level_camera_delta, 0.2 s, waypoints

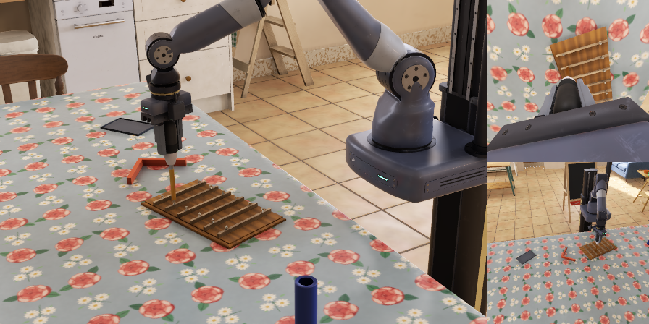R -188 608 1509, 0 100 0, 72 0 70, 36. Base. Camera 773, -1 40 92, 100 3 0

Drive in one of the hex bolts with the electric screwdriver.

R500500500500500500464 B500500500
